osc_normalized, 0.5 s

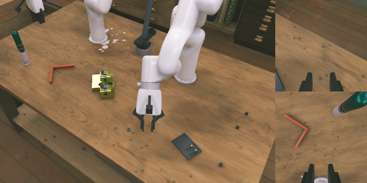R 400 -400 289, 0 0 -100, -21 -98 0, 23. L 555 393 135, 56 33 -76, 52 -85 1, 30. Camera 1063 694 947, -57 -39 -72, -57 82 1

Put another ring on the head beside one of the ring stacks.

[0.000, 0.000, 0.000, 0.000, 0.000, 0.000, 0.48, -0.147, 0.671, -0.088, -0.073, 0.117, 0.161, 0.33]
